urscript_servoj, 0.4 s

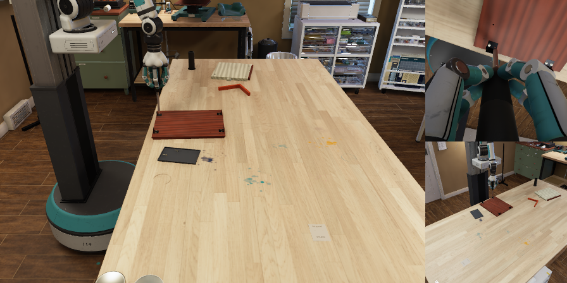R joints 19 25 134 -2 20 105, 407 -122 929, 0 -2 -100, -54 -84 1, 26, tips 0 -19 146, 18 -7 145, 14 16 146, -13 19 146, -20 -6 146. Torso joints 775. Base. Camera 683 -1569 1505, -2 86 -52, 100 2 0
servoj([0.3336, 0.4394, 2.3399, -0.0369, 0.3543, 1.8378])
rq_move(213)
set_thumb([0.000, -0.019, 0.146])
set_index([0.018, -0.007, 0.145])
set_middle([0.014, 0.016, 0.146])
set_ring([-0.013, 0.019, 0.146])
set_little([-0.020, -0.006, 0.146])
set_torso([0.775])
set_base([0.000, 0.000, 0.0000])

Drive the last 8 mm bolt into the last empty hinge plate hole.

servoj([0.3345, 0.4513, 2.3363, -0.0379, 0.3460, 1.8379])
rq_move(237)
set_thumb([0.001, 0.005, 0.131])
set_index([-0.017, 0.006, 0.116])
set_middle([-0.010, -0.014, 0.117])
set_ring([0.009, -0.011, 0.119])
set_little([0.016, 0.005, 0.118])
